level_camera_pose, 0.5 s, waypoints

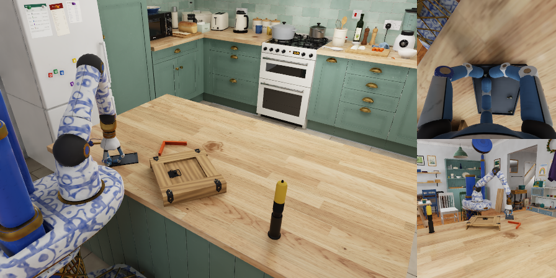R -486 865 1289, -6 99 -8, 30 10 95, 13, tips 0 -15 133, 13 7 133, -12 7 132. Base. Camera 868, 0 49 87, 100 0 0
R378716572494599492530510595013t500500500i500500500m500500500 B500500500

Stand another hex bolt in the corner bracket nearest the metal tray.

R378716572494599492530510595000t500504499i495497499m504498499
